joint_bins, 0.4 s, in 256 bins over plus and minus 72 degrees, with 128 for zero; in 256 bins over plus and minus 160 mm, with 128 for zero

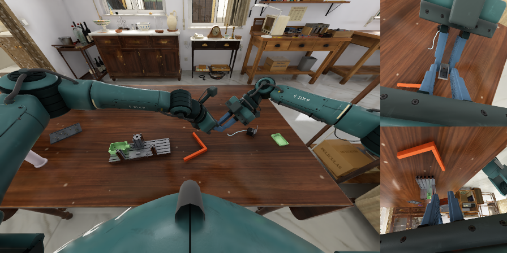R joints 77 46 -83 85 -55 72 95, 478 -125 192, -20 68 -71, -91 -39 -11, 17. L joints 93 20 -102 103 -112 38 27, 468 -105 209, 31 -63 -71, -92 -39 -6, 27. Torso joints 390. Base. Head 0 45. Camera 111 0 560, 71 0 -71, 0 -100 0

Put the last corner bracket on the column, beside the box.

128 128 128 128 128 128 128 0 128 128 128 128 128 128 128 0 128 128 128 128 128 128
